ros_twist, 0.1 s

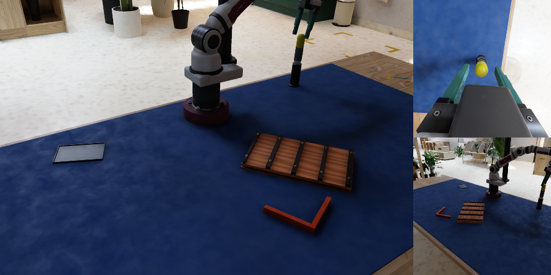R -37 476 231, -1 -21 -98, -100 0 1, 58. Camera 1036 -634 653, -72 45 -53, 52 85 1

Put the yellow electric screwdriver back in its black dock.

twist: {linear: {x: 0.007, y: 0.004, z: 0.051}, angular: {x: 0.00, y: 0.00, z: 0.00}}
gripper: {position: 0.058}
